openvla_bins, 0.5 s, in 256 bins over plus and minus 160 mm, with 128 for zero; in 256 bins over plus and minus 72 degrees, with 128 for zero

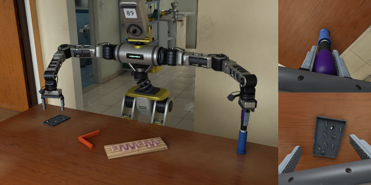R -526 96 1978, 2 95 32, -98 -5 21, 110. L 515 142 1567, 1 94 33, 3 -33 94, 34. Base. Camera 829, -2 -94 -33

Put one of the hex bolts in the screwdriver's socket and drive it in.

134 133 137 128 127 127 162 128 128 128 128 128 128 56 128 128 128
